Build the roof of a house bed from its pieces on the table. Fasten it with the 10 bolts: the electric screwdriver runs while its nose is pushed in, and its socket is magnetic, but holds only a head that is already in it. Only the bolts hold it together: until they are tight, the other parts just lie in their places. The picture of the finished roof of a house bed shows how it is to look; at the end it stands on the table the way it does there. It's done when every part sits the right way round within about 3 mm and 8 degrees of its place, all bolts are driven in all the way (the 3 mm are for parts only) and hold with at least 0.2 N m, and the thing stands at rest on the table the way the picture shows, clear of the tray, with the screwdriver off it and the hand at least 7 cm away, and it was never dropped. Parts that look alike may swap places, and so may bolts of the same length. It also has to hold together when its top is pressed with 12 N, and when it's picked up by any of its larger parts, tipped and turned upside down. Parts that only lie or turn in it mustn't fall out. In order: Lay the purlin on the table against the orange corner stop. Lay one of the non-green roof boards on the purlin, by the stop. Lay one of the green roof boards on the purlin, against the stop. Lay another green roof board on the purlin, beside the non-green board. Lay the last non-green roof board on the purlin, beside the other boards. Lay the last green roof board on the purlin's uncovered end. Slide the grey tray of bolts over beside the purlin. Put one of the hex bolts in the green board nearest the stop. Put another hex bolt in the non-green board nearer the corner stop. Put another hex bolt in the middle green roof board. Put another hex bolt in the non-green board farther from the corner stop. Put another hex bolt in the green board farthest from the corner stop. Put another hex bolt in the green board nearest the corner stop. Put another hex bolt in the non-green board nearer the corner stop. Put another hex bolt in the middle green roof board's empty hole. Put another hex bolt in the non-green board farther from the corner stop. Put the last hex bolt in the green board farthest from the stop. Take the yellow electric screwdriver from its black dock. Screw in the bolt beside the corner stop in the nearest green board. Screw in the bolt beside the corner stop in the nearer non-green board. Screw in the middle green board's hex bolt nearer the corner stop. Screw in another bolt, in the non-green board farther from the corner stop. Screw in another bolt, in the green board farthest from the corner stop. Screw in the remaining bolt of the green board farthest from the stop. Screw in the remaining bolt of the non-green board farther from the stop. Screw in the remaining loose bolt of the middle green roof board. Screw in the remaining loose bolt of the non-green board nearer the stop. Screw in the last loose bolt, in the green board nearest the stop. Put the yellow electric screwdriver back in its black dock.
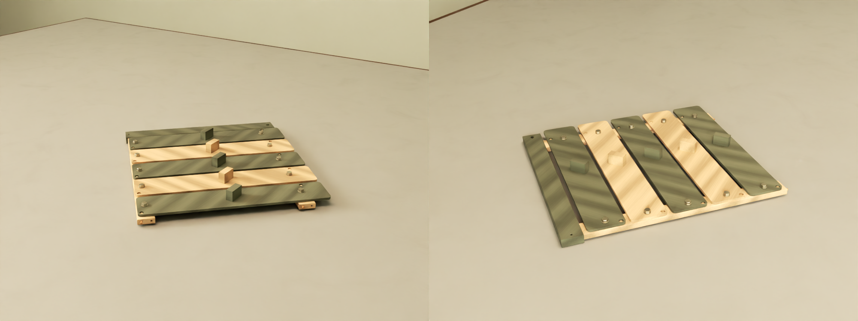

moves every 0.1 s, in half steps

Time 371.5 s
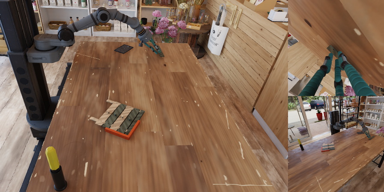C537 R540690657567574506426567493022e436619637

R485470547500494500500
R481490570500492500500
R483512564499492498500
R489526542501494497500
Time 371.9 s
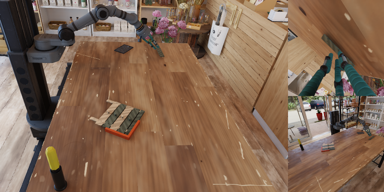C537 R537687670567574510427568489022e434617643

R495532521
R499528507
R499516503
R500504500
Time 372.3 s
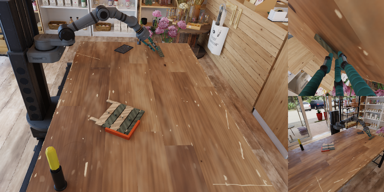C537 R536692672567573511428568489022e434619645

hold
hold
hold
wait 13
R501502502
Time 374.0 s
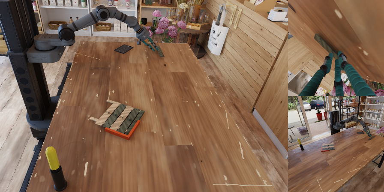C537 R536692672567573511428568489022e434619644

R505506502
R507508501
R507506501
R505504502
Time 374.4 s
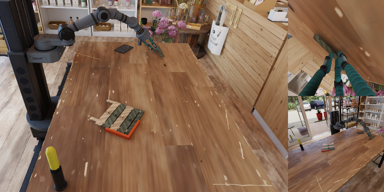C537 R537694673567573511428568489022e435621645

R503504501
R503502501
R503502501
R503502501
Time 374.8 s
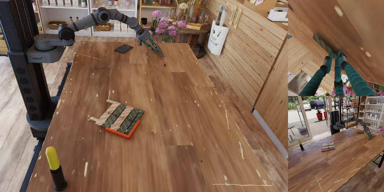C537 R538694673567573511428568489022e436622645

R503504501
R503506501
R500500500
hold
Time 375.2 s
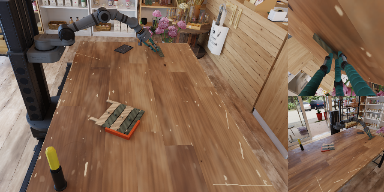C537 R538694673567573511428568489022e436623645

hold
hold
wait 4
R507502501
R514502501
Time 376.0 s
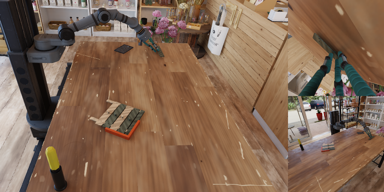C537 R539694673567573511428568489022e436623645

R517502502
R515504503
R513504502
R512504500
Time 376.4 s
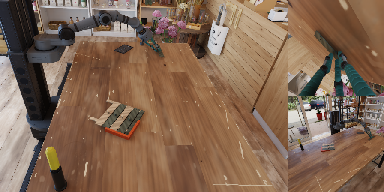C537 R541694673567574511427568489022e438628646

R510502501
R507500501
R507496501499500498500
R506492499
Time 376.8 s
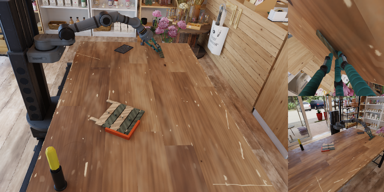C537 R543694673567573511428568488022e438630646

R509490500500500496500
R512490500502500492500
R513496502501500490500
R511498503501500493500
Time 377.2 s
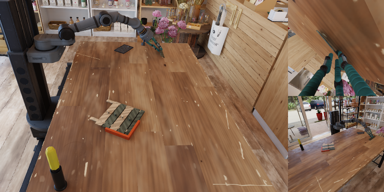C537 R545693673571569511432572489022e438629646

R509502504502500495500
R508502502502500495493
R504504500
R500504500499500498489
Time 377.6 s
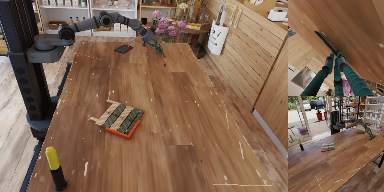C537 R547693674573567512434574489012e439630646

R500504500
R497504499
hold
R499502498
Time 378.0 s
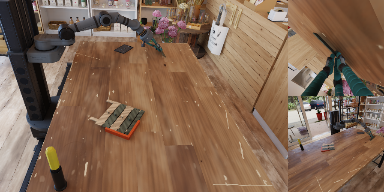C537 R546694674573567511434574489010e438629646

R500502500500500500497
hold
hold
R500502500501500502497
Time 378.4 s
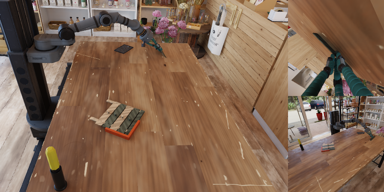C537 R546694674574567512434574489007e438629646

hold
R497498499
R493490499
R489478501
